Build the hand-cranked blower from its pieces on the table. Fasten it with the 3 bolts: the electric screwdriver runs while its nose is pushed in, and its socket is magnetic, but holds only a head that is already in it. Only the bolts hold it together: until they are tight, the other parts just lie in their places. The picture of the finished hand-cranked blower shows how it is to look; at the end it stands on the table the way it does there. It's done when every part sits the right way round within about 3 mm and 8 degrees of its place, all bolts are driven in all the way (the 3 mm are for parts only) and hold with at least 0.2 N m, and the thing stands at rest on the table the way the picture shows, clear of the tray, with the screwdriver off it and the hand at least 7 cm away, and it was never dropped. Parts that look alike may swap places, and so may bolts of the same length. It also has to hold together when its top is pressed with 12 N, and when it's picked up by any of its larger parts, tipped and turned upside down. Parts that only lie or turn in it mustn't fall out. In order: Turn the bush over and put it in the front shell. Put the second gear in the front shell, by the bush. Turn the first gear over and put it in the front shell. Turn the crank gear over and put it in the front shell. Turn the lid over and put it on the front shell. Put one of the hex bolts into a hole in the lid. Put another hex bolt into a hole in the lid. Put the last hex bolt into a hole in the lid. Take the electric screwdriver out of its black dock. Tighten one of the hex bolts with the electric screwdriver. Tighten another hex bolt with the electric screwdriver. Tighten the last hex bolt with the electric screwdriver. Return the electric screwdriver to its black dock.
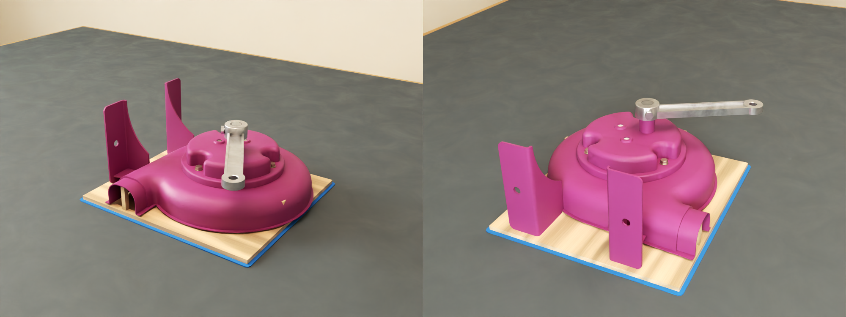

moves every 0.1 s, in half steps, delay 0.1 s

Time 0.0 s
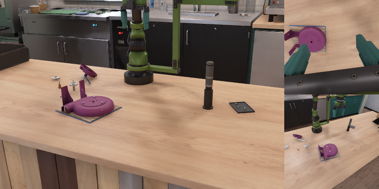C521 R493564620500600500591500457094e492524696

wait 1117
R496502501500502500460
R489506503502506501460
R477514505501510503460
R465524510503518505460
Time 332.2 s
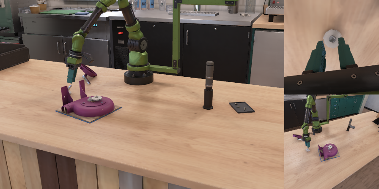C521 R405639662476596487488484402028e471529689

R490526497
R495520496
R497516497
R496514499
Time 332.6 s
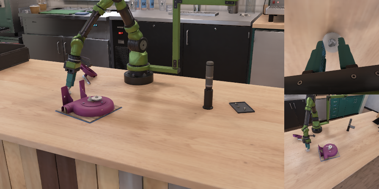C521 R403644661476596487488484402028e467531686

R496512499500500500497
hold
hold
R500500500500500500497
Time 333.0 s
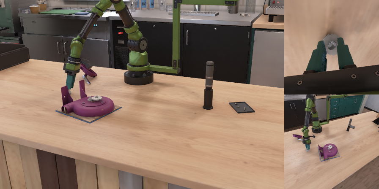C521 R403646661476596487488484402025e465532685

hold
R500500500500500500497
hold
R500500500500500500497
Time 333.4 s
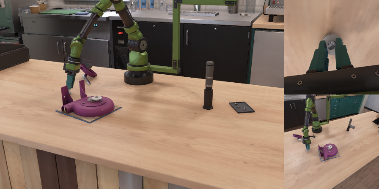C521 R403646661476596487488484402019e465532685

hold
R500500500500500500497
hold
R500500500500500500497
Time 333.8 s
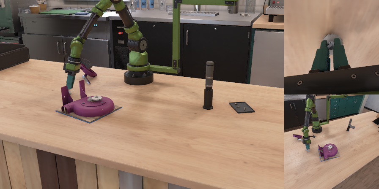C521 R403646661475596487488484402011e465532685

hold
R500500500500500500497
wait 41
R502498501
R502492501
R500484500
R501474498500498500500
R504462493504492501500
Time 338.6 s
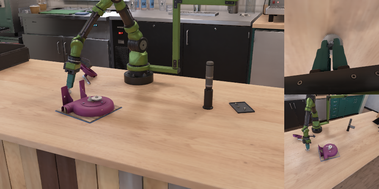C521 R403645661476596487488484402011e466532686

R508450488506486502500
R512444481510480503500
R512442476511472504500
R512440475513468504500
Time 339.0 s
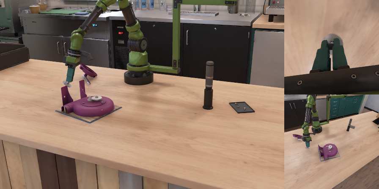C521 R405635658475596489498488401011e473528688

R514440475513466504500
R515442473515464505500
R513446471515464505500
R512454468513466504500
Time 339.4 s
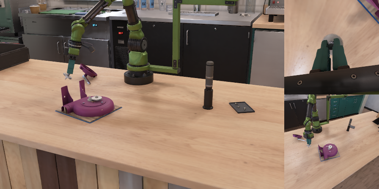C521 R408622653475596492523498403011e479526692

R512464468513466504500
R514468469516466503500
R513470471516466503500
R514472469514464502500
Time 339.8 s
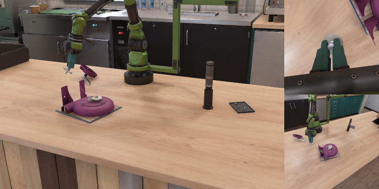C521 R410613646473596496547510412011e481526693

R513472471514464502500
R516476469514466502500
R518480470514466502500
R520482471516466501500
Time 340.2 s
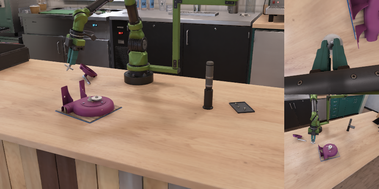C521 R413607640472596499568519429011e482526692

R520484471516466501500
R518486470515466500500
R518488470515466500500
R517490472516466501500
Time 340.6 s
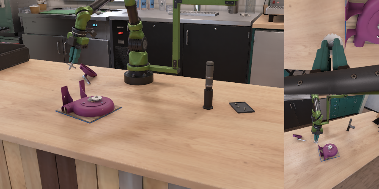C521 R418604633471596503583527452011e482526689

R519496472516464501500
R522500471515464498500
R519502472515466498500
R521504473515466498500
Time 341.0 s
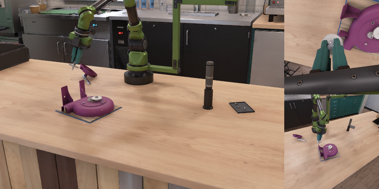C521 R422603627469595506593531479011e482528685

R521504473515466498500
R522506471517466499500
R522510471517466499500
R523514474516466497500
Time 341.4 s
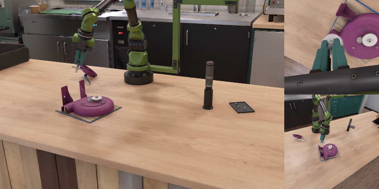C521 R426604621468594510595531507011e481529681

R523518474516466497500
R521522473516468497500
R521524473516468497500
R523526474518466497500
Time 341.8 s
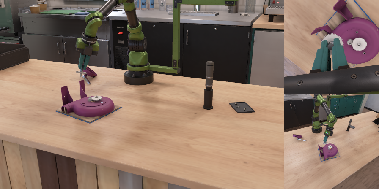C521 R431607616468594513590526533011e481532676

R523530474518466495500
R521536473516466495500
R517544474516466495500
R521548473516466495500
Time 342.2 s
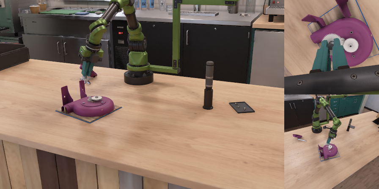C521 R436614610467593517580518558011e481536669

R523550474516468495500
R522546476516470495500
R519540479514472496500
R514530483509478497500
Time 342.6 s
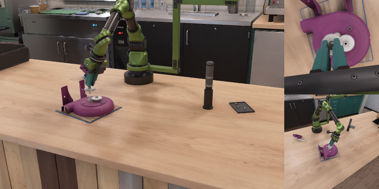C521 R440624604466592521564506577011e480542661

R510520488507486498500
R506510494
R503504499500498500500
hold
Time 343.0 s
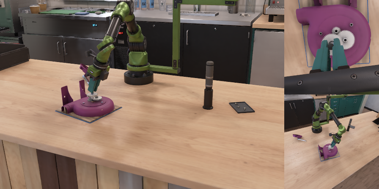C521 R443629602465591522554500584011e480545657

hold
hold
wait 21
R500504500
R498514499501498498500
